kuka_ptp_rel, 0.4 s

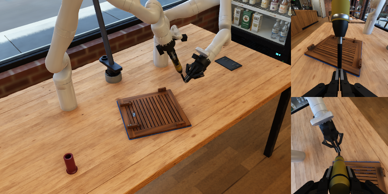R joints 33 27 -16 87 -14 49 -153, 401 127 1023, 0 43 -90, 91 -38 -18, 33. L joints -64 72 -62 118 3 37 103, 399 228 864, -2 -86 -50, -100 0 3, 2. Camera 1337 -752 1770, -64 47 -61, 62 79 -4

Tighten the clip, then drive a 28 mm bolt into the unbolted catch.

R: GRIP(23.0)
L: PTP_REL {A1 -0.01, A2 0.37, A3 0.07, A4 -0.07, A5 0.01, A6 0.04, A7 0.12}
L: GRIP(16.9)
